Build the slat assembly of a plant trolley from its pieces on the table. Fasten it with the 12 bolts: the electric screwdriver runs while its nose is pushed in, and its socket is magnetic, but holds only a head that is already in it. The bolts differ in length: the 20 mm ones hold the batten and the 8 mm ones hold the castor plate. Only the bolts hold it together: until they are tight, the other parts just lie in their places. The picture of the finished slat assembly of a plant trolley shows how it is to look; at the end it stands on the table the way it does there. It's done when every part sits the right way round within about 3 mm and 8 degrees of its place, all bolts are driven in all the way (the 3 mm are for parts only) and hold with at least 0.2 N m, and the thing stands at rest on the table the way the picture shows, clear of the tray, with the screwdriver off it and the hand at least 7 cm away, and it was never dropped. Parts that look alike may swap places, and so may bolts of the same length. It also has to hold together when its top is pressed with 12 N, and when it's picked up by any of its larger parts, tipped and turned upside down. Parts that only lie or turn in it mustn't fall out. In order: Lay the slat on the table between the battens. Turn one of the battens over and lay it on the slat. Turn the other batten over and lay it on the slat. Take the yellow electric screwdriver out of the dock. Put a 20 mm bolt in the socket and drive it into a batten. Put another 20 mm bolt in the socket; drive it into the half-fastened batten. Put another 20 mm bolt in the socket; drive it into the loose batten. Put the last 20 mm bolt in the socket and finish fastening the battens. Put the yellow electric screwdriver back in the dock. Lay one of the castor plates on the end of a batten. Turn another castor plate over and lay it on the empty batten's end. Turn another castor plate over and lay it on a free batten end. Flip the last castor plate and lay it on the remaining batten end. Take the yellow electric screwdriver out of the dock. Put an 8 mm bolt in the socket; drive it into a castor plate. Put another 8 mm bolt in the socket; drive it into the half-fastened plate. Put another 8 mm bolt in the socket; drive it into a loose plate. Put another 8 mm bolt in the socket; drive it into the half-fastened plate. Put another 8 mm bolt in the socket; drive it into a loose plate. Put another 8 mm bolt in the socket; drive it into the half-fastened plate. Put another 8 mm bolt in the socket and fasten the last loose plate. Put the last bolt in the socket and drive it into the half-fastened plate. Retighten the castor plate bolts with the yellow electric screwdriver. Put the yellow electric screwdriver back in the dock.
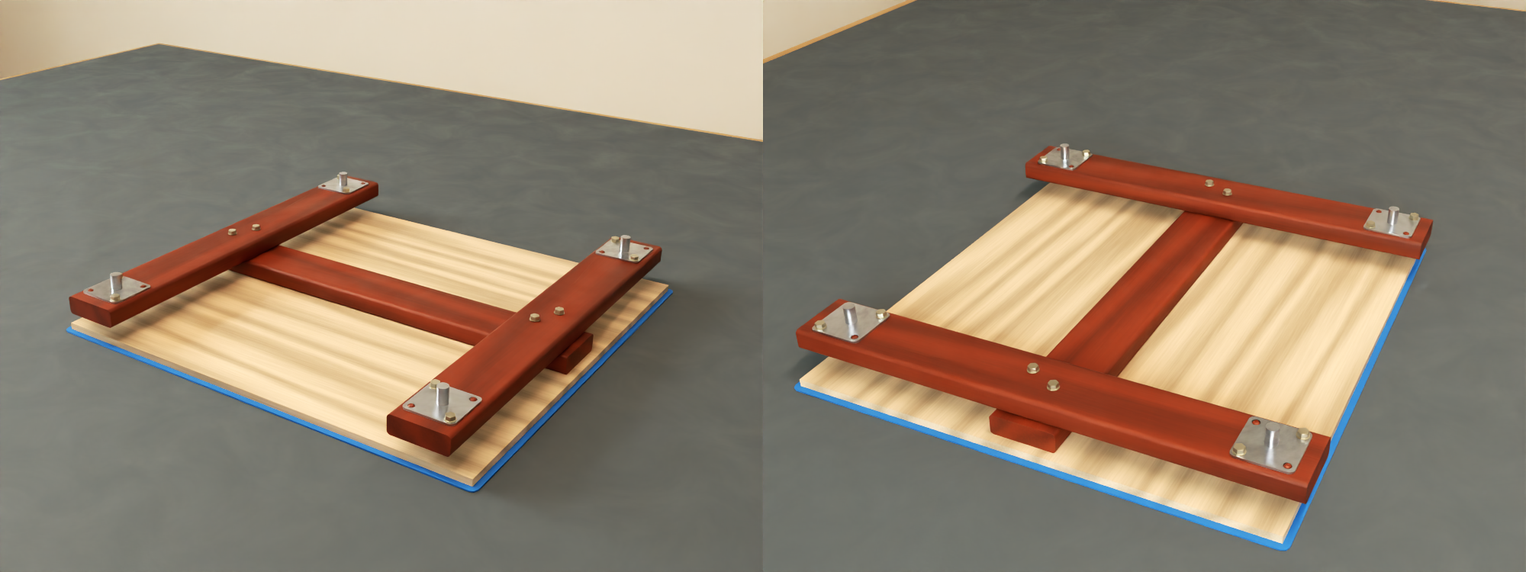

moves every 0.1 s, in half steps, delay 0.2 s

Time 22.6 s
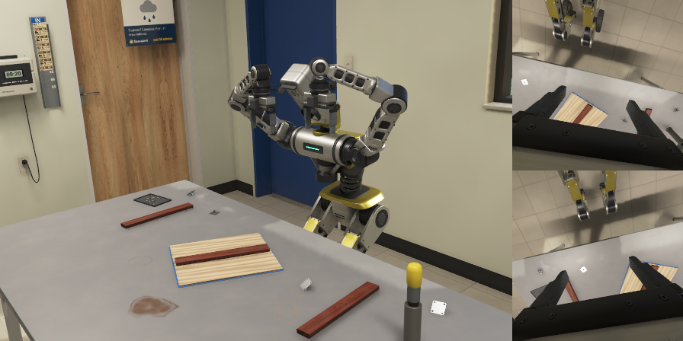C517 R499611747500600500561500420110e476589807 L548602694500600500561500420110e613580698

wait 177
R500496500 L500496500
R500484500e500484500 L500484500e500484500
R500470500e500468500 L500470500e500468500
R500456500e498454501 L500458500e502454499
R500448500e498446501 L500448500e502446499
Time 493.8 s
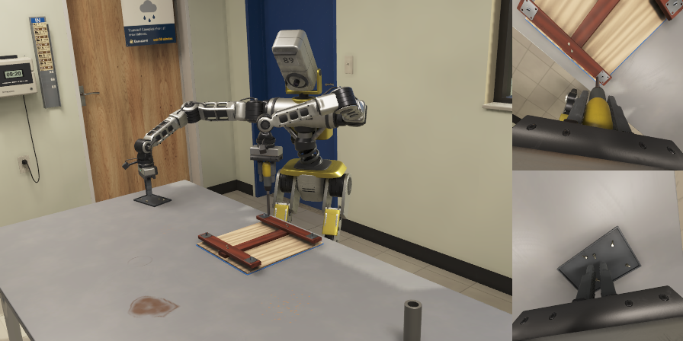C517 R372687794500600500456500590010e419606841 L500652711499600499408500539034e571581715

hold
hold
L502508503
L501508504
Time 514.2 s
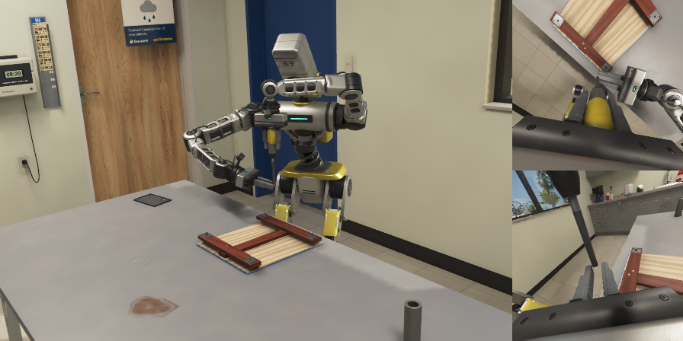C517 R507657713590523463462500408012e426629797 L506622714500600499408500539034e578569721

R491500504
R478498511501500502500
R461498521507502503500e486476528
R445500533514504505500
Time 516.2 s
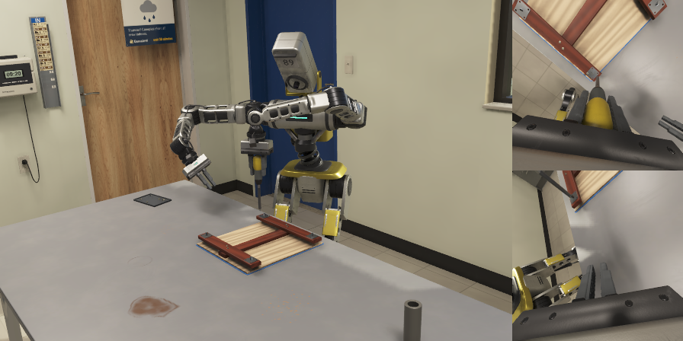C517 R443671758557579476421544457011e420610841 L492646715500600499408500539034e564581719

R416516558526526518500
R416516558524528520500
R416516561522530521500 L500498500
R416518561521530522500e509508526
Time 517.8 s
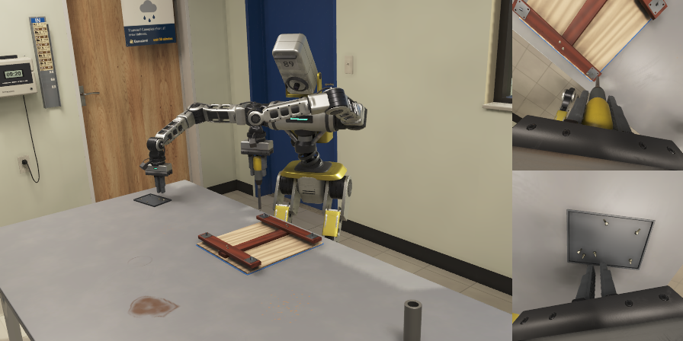C517 R383687800501600500407501537011e424610856 L492647715500600499408500539034e564581719

hold
hold
hold
hold
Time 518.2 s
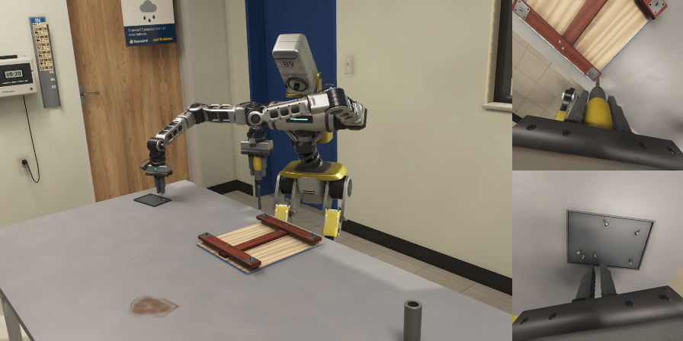C517 R384688800500600500407500537011e425611856 L492647715500600499408500539034e564582720

R500500500
hold
hold
hold
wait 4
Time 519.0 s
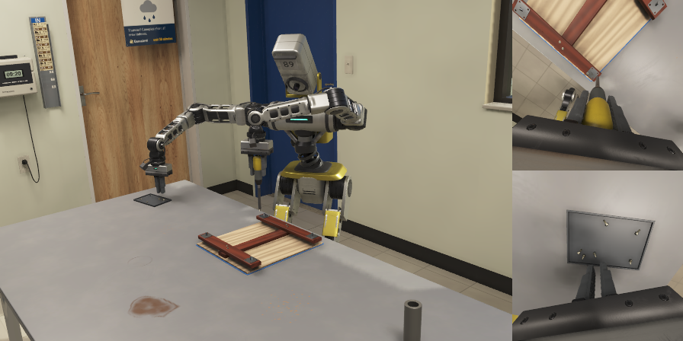C517 R383687800500600500407500537011e425611856 L492646715500600499408500539034e564582720

hold
hold
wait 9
L499502496
L499508488
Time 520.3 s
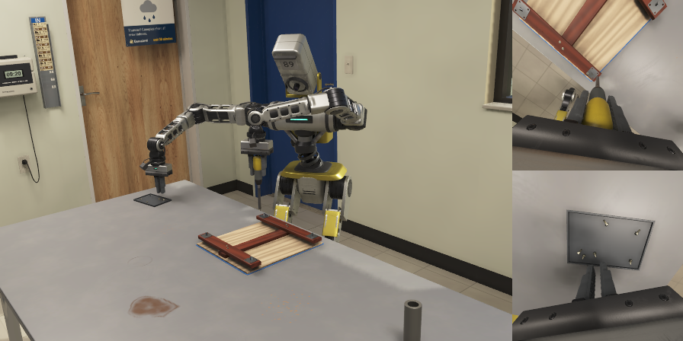C517 R383687800500600500407500537011e425611856 L492646715500600499408500539034e564582720

L499514486
L499514491
L498510497
L500508500
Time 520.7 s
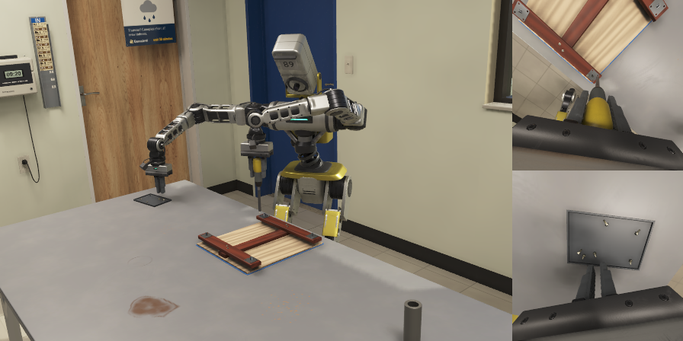C517 R383687800500600500407500537011e425611856 L492648713500600499408500539034e564583719

L502506499
L502506499
L500508500
L500510500
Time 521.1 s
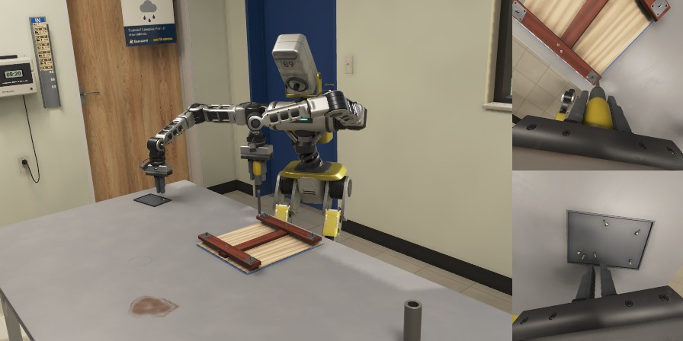C517 R383687800500600500407500537011e425611856 L492650712500600499408500539034e563584719

L500508500
L502510499
L500510497
L499508498
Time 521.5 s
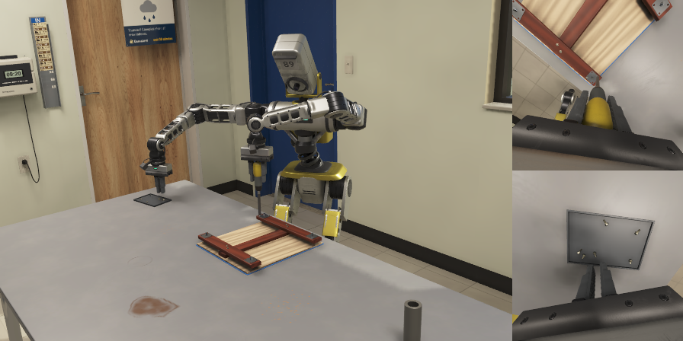C517 R384687800500600500407500537011e425611856 L492652712499600499408500539034e563585719

hold
L502508499
L503508500
hold
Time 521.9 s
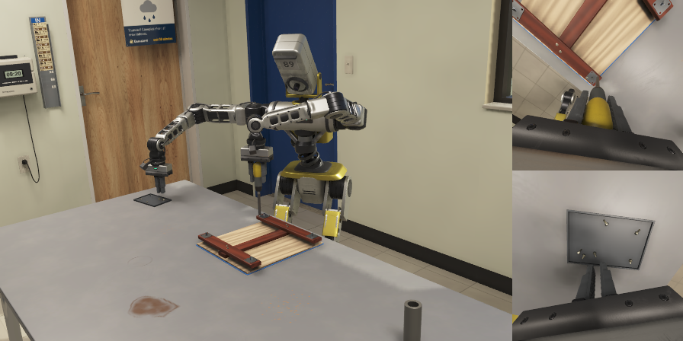C517 R384687800500600500407500537011e425611856 L492652712500600500408500539034e563585719

L501506502
hold
hold
L500506500
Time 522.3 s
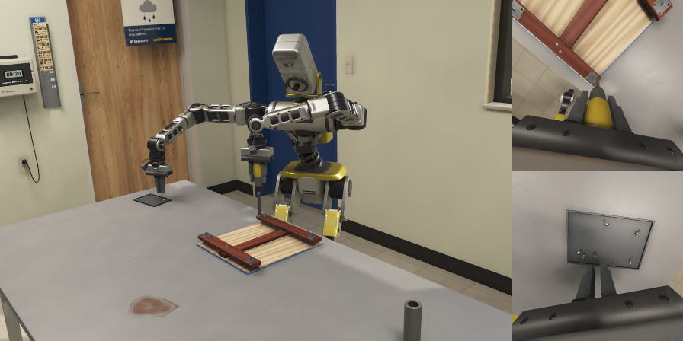C517 R384687800500600500407500537011e425611856 L492652713499600499408499539034e564585718

hold
hold
hold
hold
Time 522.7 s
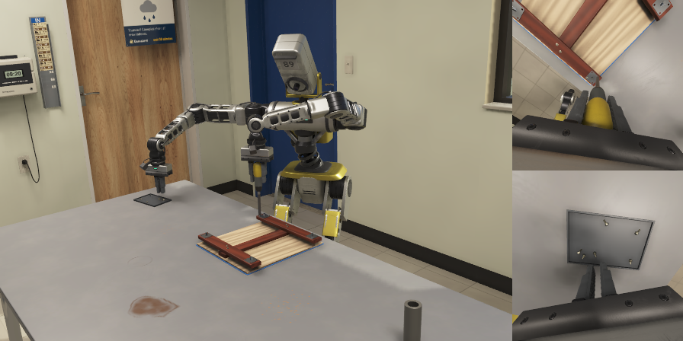C517 R384687800500600500407500537011e425611856 L492652713499600499408500539034e563585718

hold
hold
R499502498500498500503
R496512491500494500500
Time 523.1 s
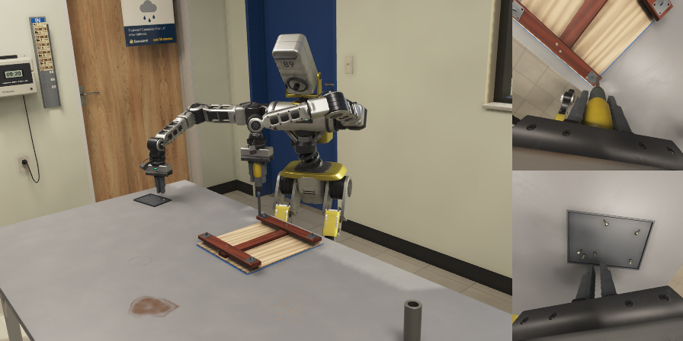C517 R384687800500600500407500537011e425611856 L492652713499600499408500539034e563585718

R495522486500490500496 L502506499
R496524488500492500500
R498520494500496500500
R500514497
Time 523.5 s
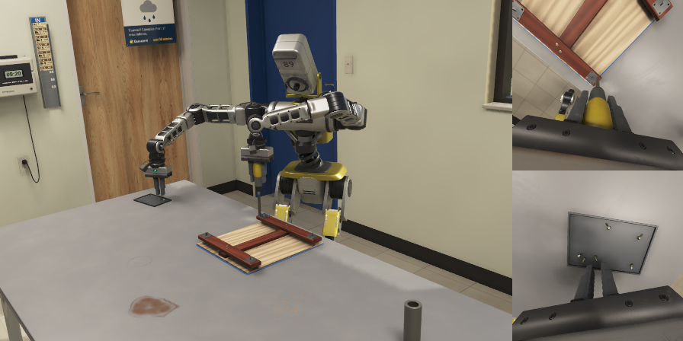C517 R383689799500600500406500535014e424611854 L492652713499600499408500539034e563585718

R500512500 L500508500
R500510500
R500510500
hold
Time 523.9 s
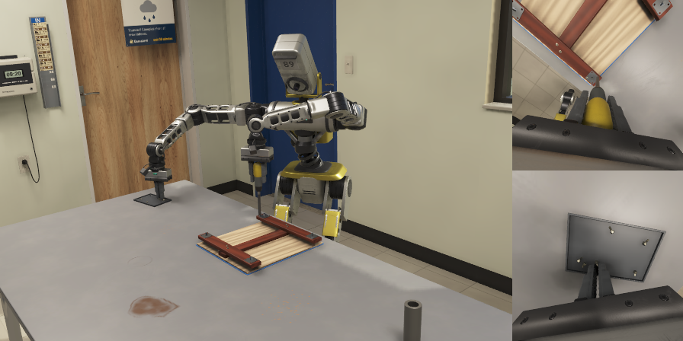C517 R383693798500600500405500532006e423611852 L492652713499600499408499539034e563585718

L499508498
R500510500
hold
L502508499
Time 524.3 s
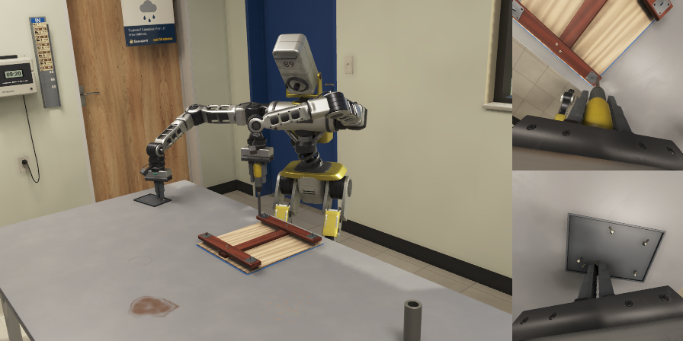C517 R383693798500600500405500532006e423611852 L492652712499600499408499539034e563585718

hold
L500508500
hold
hold
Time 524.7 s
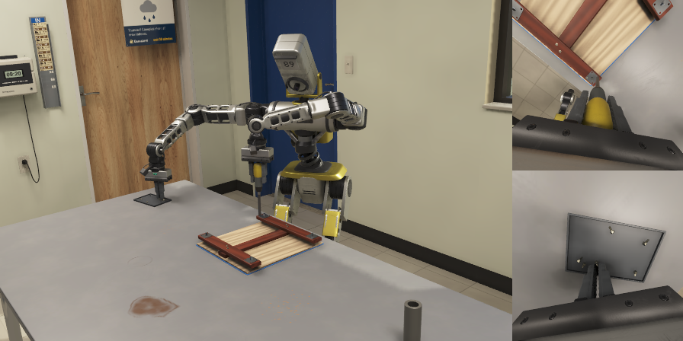C517 R383693798500600500405500532006e423612852 L492653712499600499408499539034e564585718

hold
hold
hold
hold
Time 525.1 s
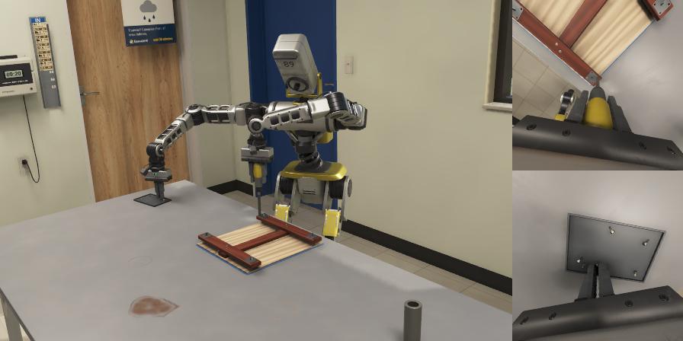C517 R383693798500600500405500532006e423612852 L492653713499600499408499539034e563585718

hold
hold
hold
L499508498
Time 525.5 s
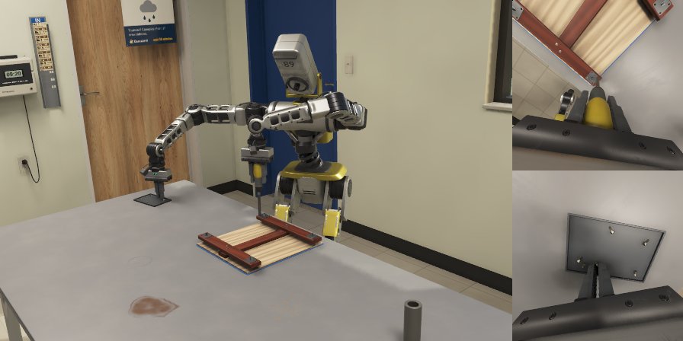C517 R383693798500600500405500532006e423612852 L492653712499600499408499538034e563585718

hold
L500510500
hold
hold
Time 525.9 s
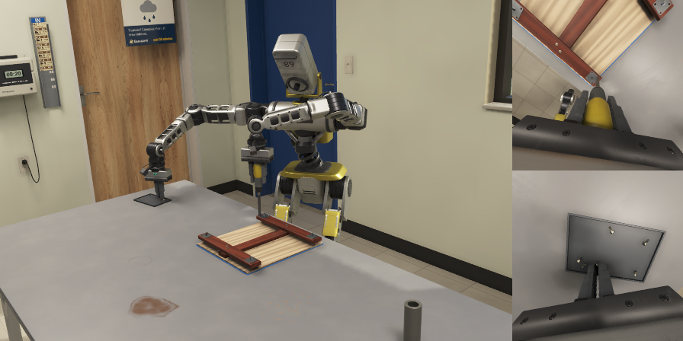C517 R383693798500600500405500532006e423612852 L492653712499600499408499538034e563585718

L500510500
hold
hold
L500510500
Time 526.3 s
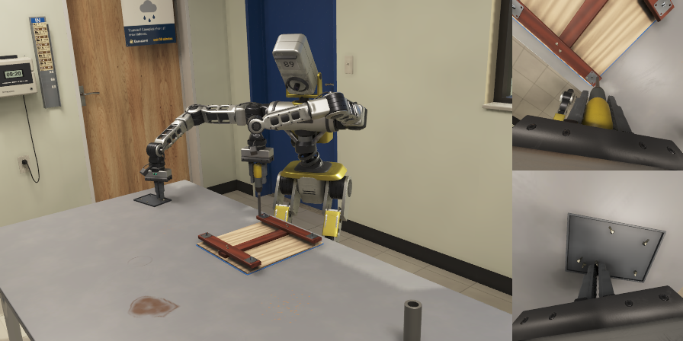C517 R383693798500600500405500532006e423612852 L492653712499600499407499537034e563585718

hold
hold
hold
hold
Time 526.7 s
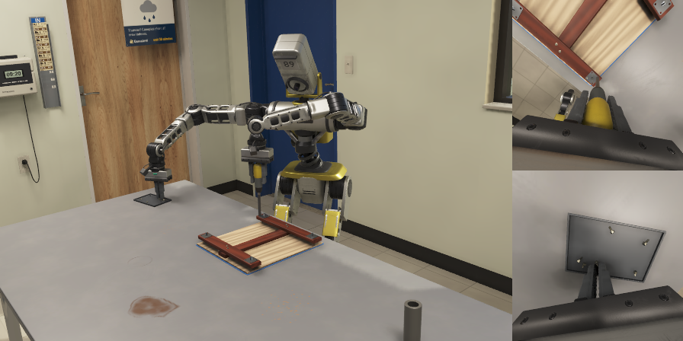C517 R383693798500600500405500532006e423612852 L492653712499600499408499538034e563585718

hold
hold
hold
hold
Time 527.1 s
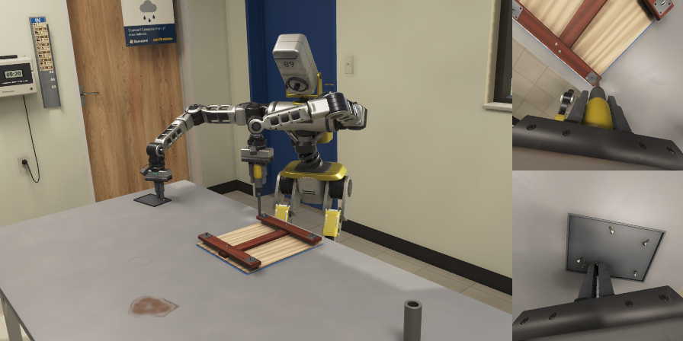C517 R383693798500600500405500532006e423612852 L492653712499600499408499538034e563585718

hold
hold
R500504500
R500498500500500500503
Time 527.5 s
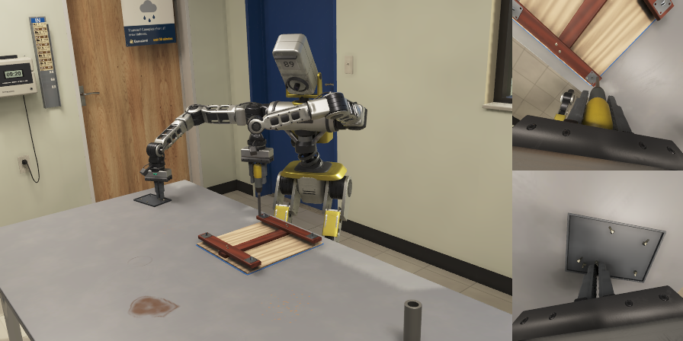C517 R383693798500600500405500532006e423612852 L492653712499600499408499538034e563585718

R502488503
R503478508500500500504
R501476509
R503482510500498500500
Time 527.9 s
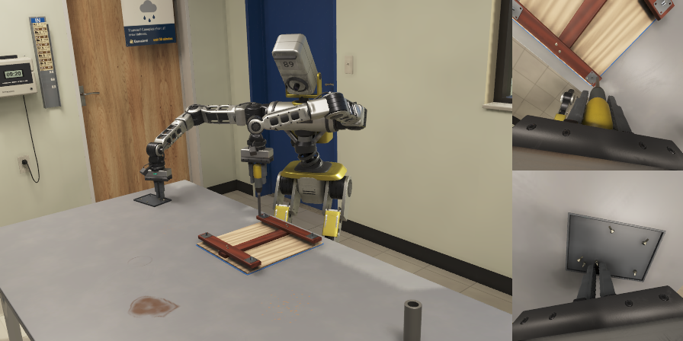C517 R383692798500600500405500532008e423611853 L492653712499600499408500538034e563586718

R502488506
hold
hold
R500502500
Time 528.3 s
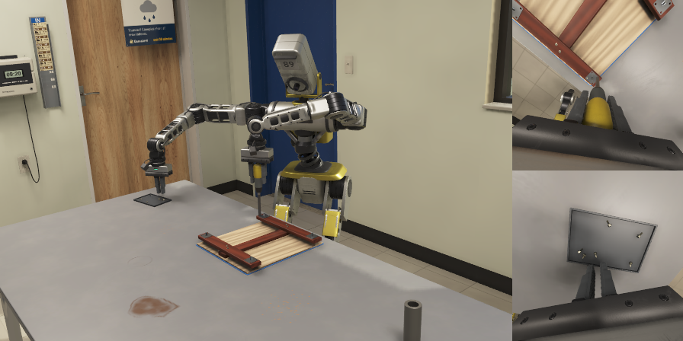C517 R384687800500600500405500531011e424611856 L492653712499600499408500539034e563585718

hold
hold
hold
hold
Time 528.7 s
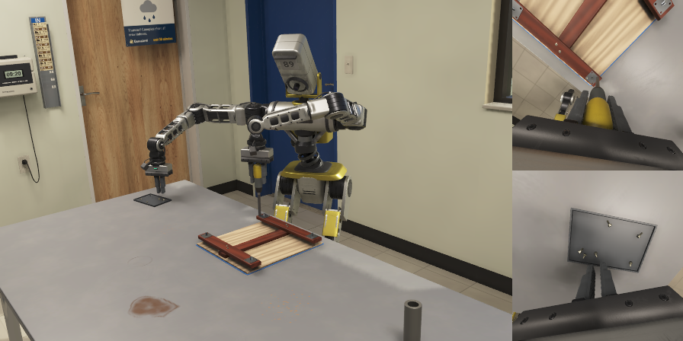C517 R384687800500600500405500531011e424611856 L492653712499600499408500539034e563585718

hold
hold
hold
hold
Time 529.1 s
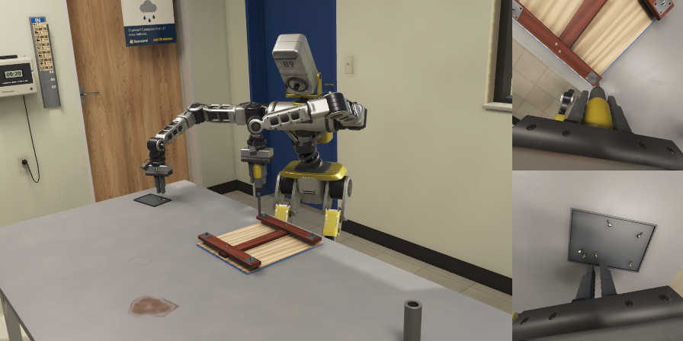C517 R384687800500600500405500531011e424611856 L492653712499600499408500539034e563585718

hold
hold
R498502497
R496510491
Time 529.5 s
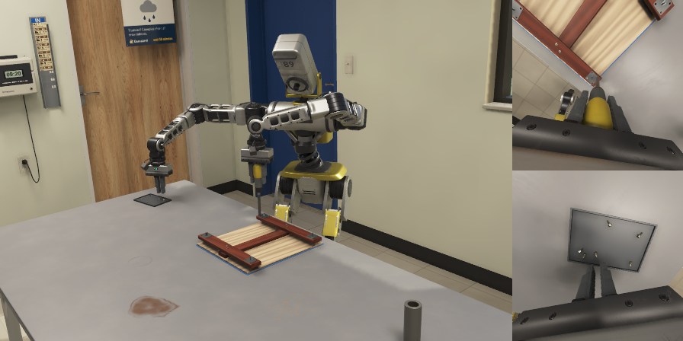C517 R384687800500600500405500531011e424611856 L492653712499600499408500539034e563585718

R495518486
R495522486
R496520491
R499516496
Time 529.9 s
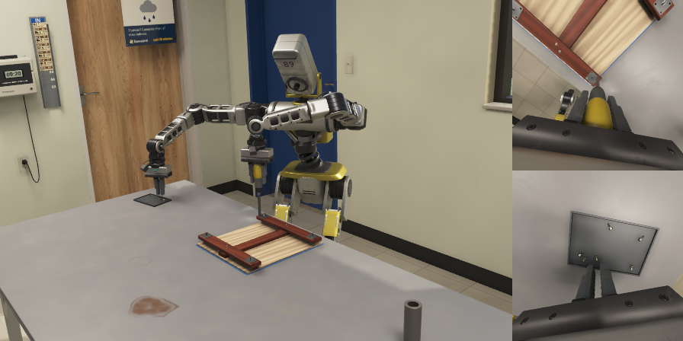C517 R383689799500600500405500531011e424611854 L492653712499600499408500539034e563585718

R500512500
R501508502
R501506504
R502506503
